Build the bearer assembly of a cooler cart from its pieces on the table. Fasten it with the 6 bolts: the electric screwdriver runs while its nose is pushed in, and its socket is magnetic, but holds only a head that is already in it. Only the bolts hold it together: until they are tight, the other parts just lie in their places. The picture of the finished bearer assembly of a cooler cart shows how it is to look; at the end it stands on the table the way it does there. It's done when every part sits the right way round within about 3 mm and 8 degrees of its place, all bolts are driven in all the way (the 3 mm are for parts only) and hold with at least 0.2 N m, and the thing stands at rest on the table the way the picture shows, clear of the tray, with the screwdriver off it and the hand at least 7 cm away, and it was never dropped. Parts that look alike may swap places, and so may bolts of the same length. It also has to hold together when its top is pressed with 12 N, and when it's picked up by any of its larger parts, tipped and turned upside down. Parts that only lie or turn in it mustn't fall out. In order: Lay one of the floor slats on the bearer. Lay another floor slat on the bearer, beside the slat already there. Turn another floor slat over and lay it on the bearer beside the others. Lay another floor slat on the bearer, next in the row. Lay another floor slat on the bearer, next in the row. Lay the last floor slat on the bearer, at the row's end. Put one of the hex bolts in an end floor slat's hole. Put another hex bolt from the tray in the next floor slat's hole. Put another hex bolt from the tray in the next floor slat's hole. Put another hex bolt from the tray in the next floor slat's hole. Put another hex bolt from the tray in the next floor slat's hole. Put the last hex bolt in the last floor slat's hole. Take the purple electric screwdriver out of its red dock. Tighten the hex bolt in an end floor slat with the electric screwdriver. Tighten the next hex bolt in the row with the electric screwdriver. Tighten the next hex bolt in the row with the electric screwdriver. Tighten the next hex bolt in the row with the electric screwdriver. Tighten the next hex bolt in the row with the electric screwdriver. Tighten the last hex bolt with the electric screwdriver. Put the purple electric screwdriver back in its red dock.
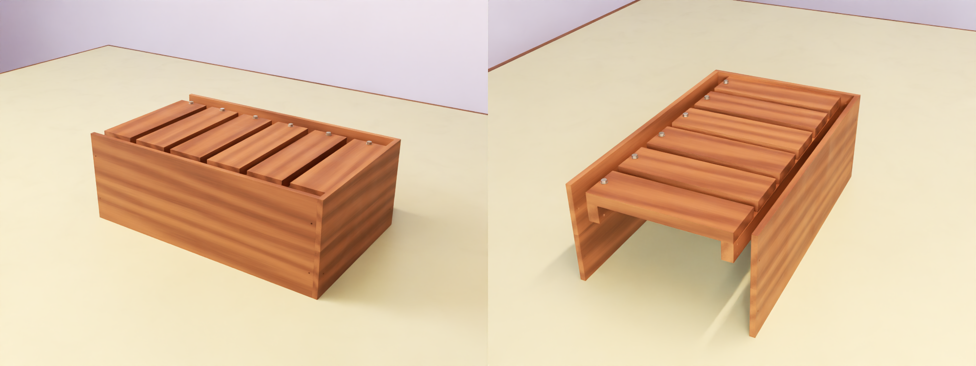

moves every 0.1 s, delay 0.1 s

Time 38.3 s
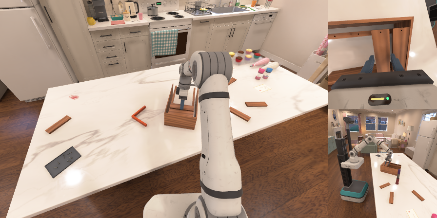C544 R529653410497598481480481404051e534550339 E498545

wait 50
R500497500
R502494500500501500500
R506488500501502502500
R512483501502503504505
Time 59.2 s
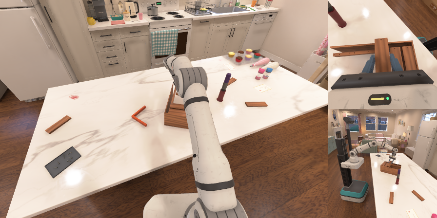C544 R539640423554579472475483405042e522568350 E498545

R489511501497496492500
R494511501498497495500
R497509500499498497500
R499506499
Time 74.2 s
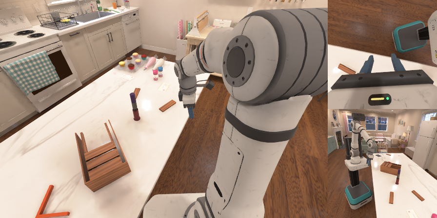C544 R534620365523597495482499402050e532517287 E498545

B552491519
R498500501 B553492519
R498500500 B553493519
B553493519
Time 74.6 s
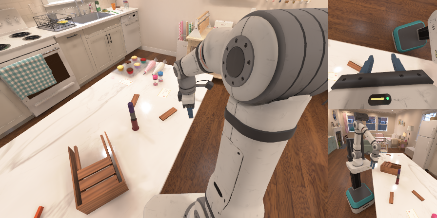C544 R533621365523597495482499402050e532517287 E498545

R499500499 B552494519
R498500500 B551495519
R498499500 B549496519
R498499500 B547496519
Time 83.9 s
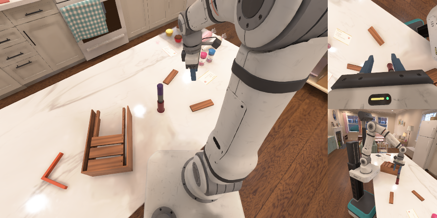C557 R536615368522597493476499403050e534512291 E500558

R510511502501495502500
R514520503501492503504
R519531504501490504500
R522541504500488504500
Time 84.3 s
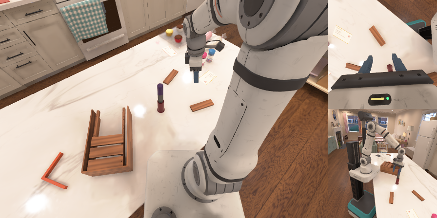C557 R540620369520598496484499401054e535513292 E500558

R523547505500487505500
R522550505500487505503
R521552504501487505500
R519551503500488505500
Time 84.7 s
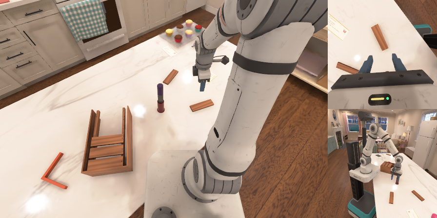C557 R549639371513599498502498400055e539517304 E500558

R517548502500488504500
R515544503500489504500
R513540503500490504500
R511536502500491503500
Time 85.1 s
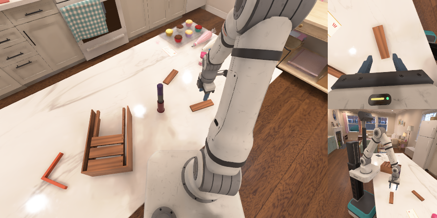C557 R556660372506600500520499402057e545525319 E500558

R508532501499493502500
R505526501499494502500
R504520501500496502500
R502514501500497501500
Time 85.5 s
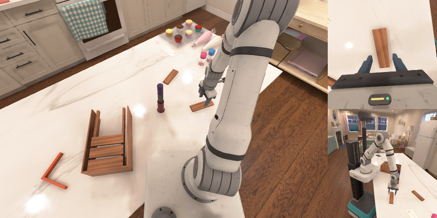C557 R560674373502600499531498405057e550534329 E500558

R501509500500498501500
R500505500
hold
hold
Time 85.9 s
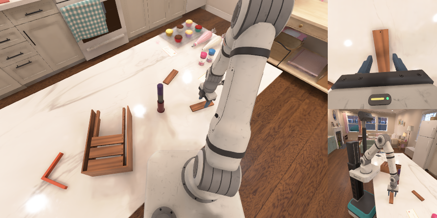C557 R561679373501600499534499406057e552537333 E500558

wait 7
R500501500
R500504500
R500508500500500500503
R500512500
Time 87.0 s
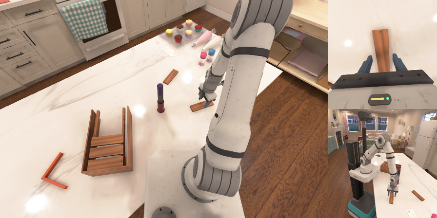C557 R561680373501600499534499406057e552538334 E500558

R500513500500500500497
R500510500
R500506499
hold
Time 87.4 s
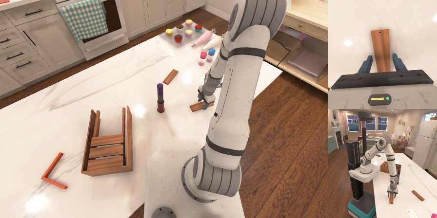C557 R561685373501600499534499406054e553541337 E500558

hold
R500500500500500500460
R500500500500500500460
R500500500500500500460
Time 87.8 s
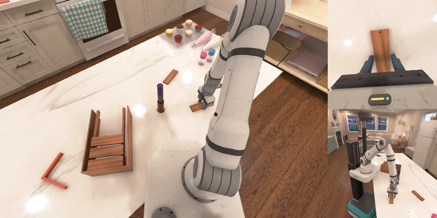C557 R561685373501600499534499406043e553541337 E500558

R500500500500500500490
R500500500500500500490
R500500500500500500490
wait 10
R499497500
R498493498
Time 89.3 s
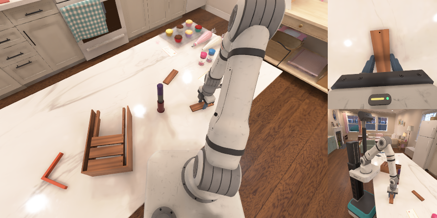C557 R561685373501600499534499406043e553541337 E500558

R495486494
R491479489499501500500
R484473483
R477470478499502499500
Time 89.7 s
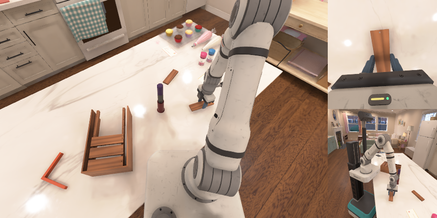C557 R558679370501600498533498406043e551537333 E500558

R470469473498502499500
R466471470497502500500
R463473469498502500500
R460475469498502500500
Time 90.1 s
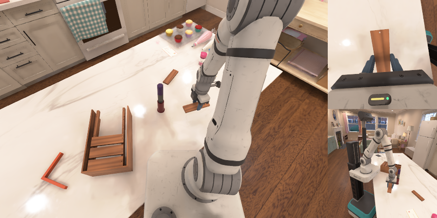C557 R545666358502600496530496405043e542525320 E500558

R458477470498502500500
R456479472497502500500
R455480473497503500500
R453482474498503500500
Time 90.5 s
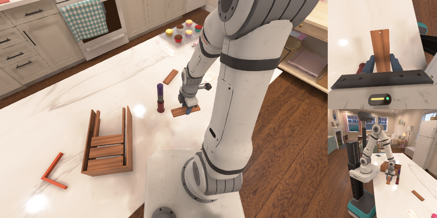C557 R524655345503600493527492404043e531516302 E500558

R451484474498502501500
R450485475498502501500
R449486477497503500500
R448488479
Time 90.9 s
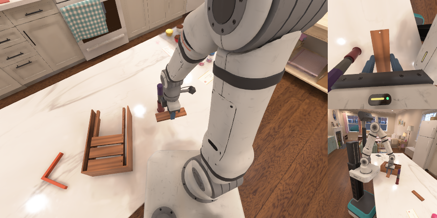C557 R506649335503600491524491403043e526514293 E500558

R447490481497502501500
R446491482497503501500
R444493484
R443496486498502500500
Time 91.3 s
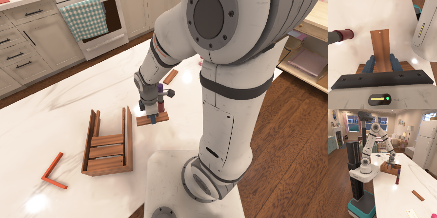C557 R484645327504599488520487403043e519513289 E500558

R443498489497503501500
R444500490497503501500
R446502492498502501500
R449503494498502500500
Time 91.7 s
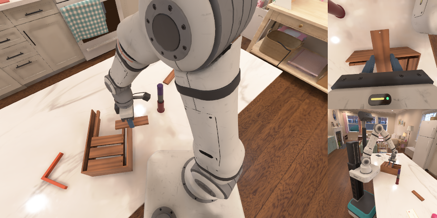C557 R461644322503599485517484403043e508516290 E500558

R454505497498502500500
R459508499498502501500
R464510499
R470511500499501501500
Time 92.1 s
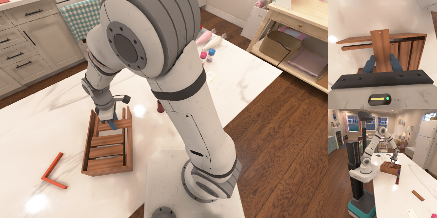C557 R443647320503598482514482403043e496522293 E500558

R477512501499501500500
R483513501
R488512500500501500500
R493510500
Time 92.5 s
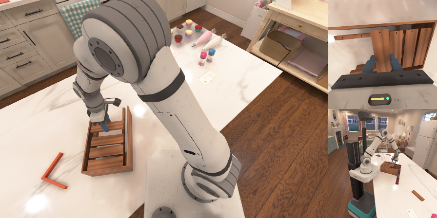C557 R433653321503598481513481403043e487529296 E500558

R497507500
R499504500
R500502500
hold
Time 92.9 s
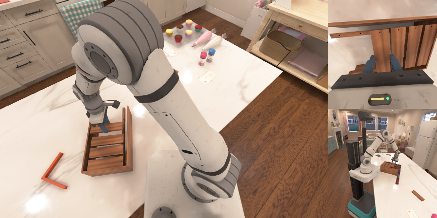C557 R432655321503598481513481403043e485530297 E500558

hold
hold
hold
R500499500
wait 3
R500501500
R501503499
R501506499
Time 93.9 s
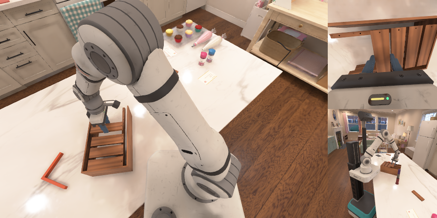C557 R432655321503598481513481403043e485530297 E500558

R501508499
R500508500
R500506500
R500504500
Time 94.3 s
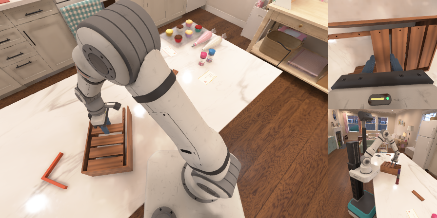C557 R432658320503598481512481403043e484531298 E500558

hold
R500501500
hold
hold
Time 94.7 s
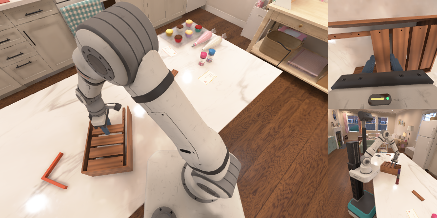C557 R432660320503598481513481403043e483532298 E500558

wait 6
R500500500500500500514
R500500500500500500507
hold
hold
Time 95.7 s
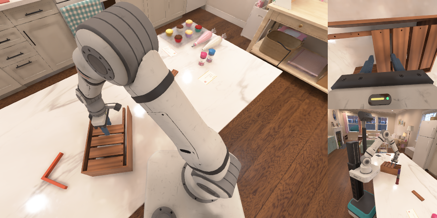C557 R432660320503598481513481403050e483532298 E500558

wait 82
R501498500
R501496500
R503491504500499500500
R505486509500498500505
R511482516501496500500
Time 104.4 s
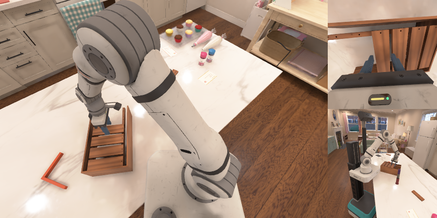C557 R433658321503598481513481403050e484531298 E500558

R517480523501494500500
R523480530501493500500
R527483537502492500500
R529488541502491500500
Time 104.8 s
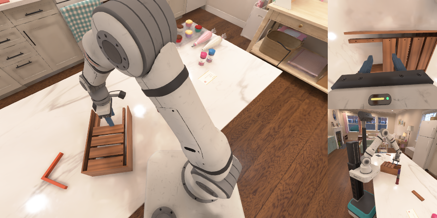C557 R439650330504598483521482404055e491527299 E500558

R530492543502491500500
R530496544502491500500
R531498543502491500500
R531500543502491500500
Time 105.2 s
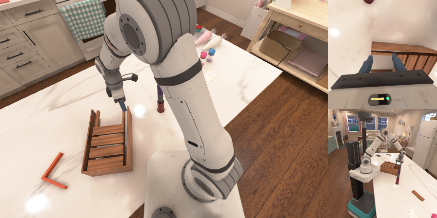C557 R452646348505599486533485407055e498526305 E500558

R531501544502491501505
R531504544502491501500
R531505544502491500500
R531507544502491500500
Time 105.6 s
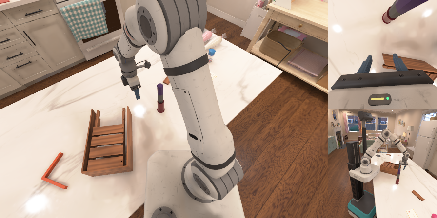C557 R467647369505599489547488413060e504530316 E500558

R531508545503491501500
R530510544503492501500
R530511543502492501500
R530513543502491500503
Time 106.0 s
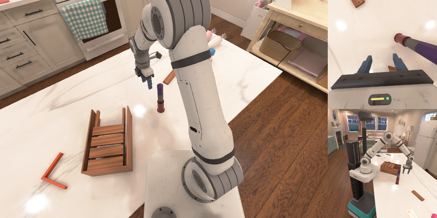C557 R480651388505600493558491419060e509536327 E500558

R530514543502491501500
R529515542502491501500
R529516541502491501500
R528518540502491501495
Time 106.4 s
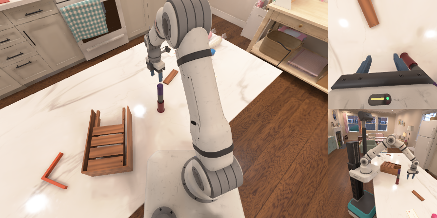C557 R491656404504600495567493426063e513542335 E500558

R527520539502492501500
R525521536502492501500
R523521533502493501506
R520519529501493501500
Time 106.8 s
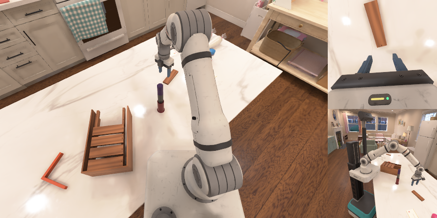C557 R502664421503600497576496435058e519554346 E500558

R517519525501494501500
R514518520501495501500
R511517516501496500500
R508515512501497500500
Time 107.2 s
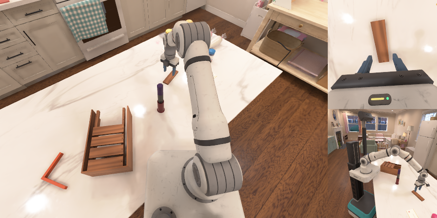C557 R511673432502600499582498443058e523567355 E500558

R506513508501497500500
R503509504
R501505502501499501500
R500503501
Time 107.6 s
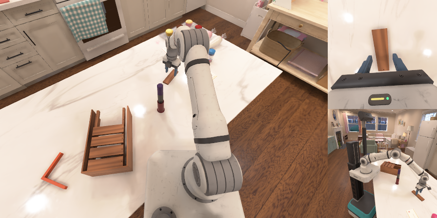C557 R513678435502600499584498446058e524571356 E500558

R501501500500500500500
hold
hold
hold
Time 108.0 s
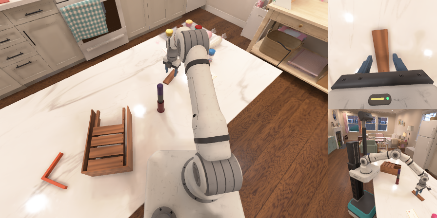C557 R513679436501600500584499446058e524571357 E500558

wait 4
R500502500
R499506500
R499510500500500500503
R500512500
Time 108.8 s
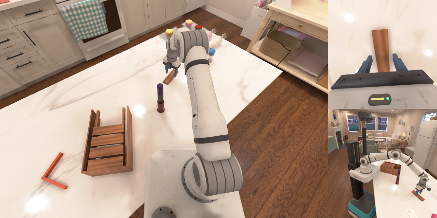C557 R513681436501600500584499446058e524572357 E500558

R500512500500500500496
R500509500
R500505500
hold
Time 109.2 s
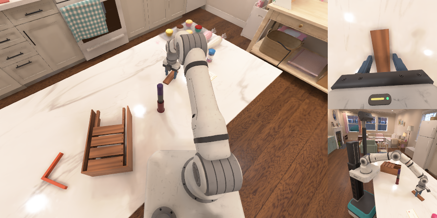C557 R513685436501600499584499446054e524575358 E500558

hold
R500500500500500500460
R500499500500500500460
R500499500500500500460
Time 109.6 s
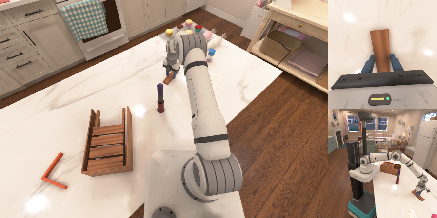C557 R513685436501600499584499446043e524576358 E500558

R500499500500500500490
R500500500500500500490
R500500500500500500490
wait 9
R500498499
R499496499500499500500
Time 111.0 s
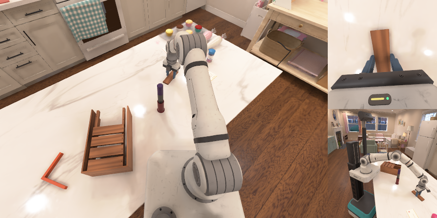C557 R513685436501600499584499446043e524576358 E500558

R497490497501497500500
R494483493501493501500
R490475486500488501500
R484469479500484501500
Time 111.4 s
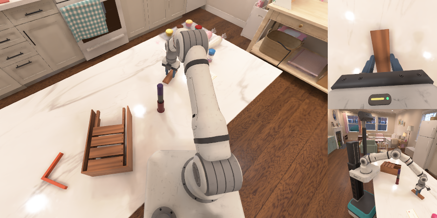C557 R511680434500600501588500453043e524572357 E500558

R478466473500480501500
R474466468500477502500
R471469464500475502500
R469472462500474502500
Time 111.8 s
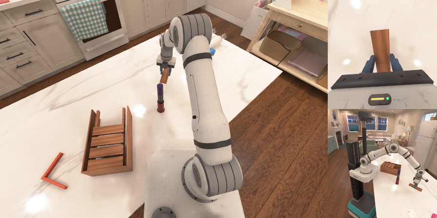C557 R501666422498600501598502481043e520556348 E500558

R467475460499474502500
R467476459499474502500
R467478458499475502500
R466480457499475502500
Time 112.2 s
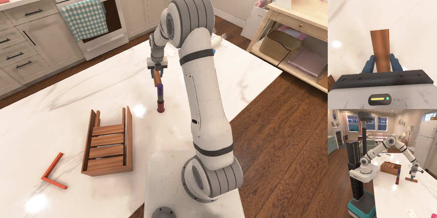C557 R485655402495600500597505524043e514540333 E500558

R466483458498474502500
R466485458498474502500
R465487458498475502500
R465488457498475501500
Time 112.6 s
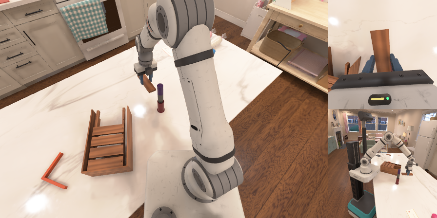C557 R473649386493600496583508554043e510534325 E500558

R465491456498474501500
R465493456498474502500
R465494456498475502500
R465495456498475501500
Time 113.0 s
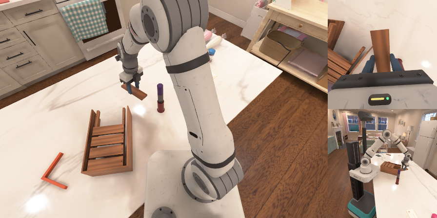C557 R456645365494599491553511584043e503528313 E500558

R465498457498475501500
R467500458498476501500
R470503462498478501500
R472506465498480500500
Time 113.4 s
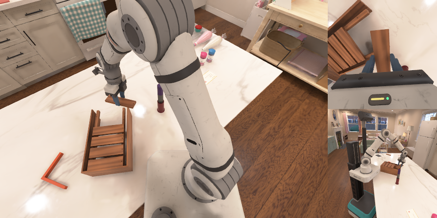C557 R444645349497599487524513596043e497528307 E500558

R475508470498482500500
R479510474498484500500
R484512479498486500500
R487513485499489500500
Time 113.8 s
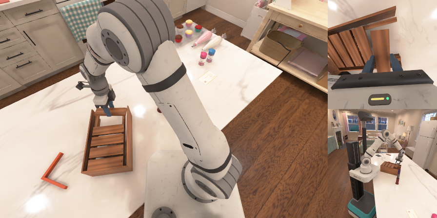C557 R434649337501599484499516599043e490530304 E500558

R491513490499492501500
R495512494499495501500
R498509496500497500500
R498506499
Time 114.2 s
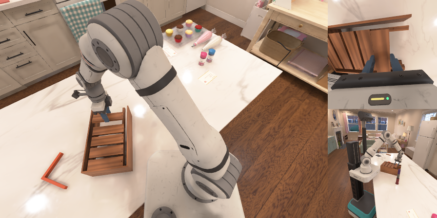C557 R430654333502598483488517598043e485533303 E500558

R499503500
hold
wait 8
R500501499
R500503499
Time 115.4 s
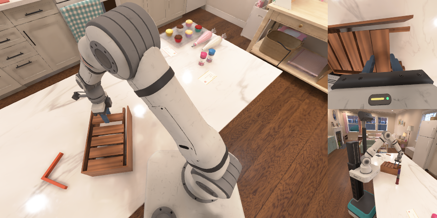C557 R430655333502599483488517598043e483534304 E500558

R500506499
R501508500
R501508500
R500506500
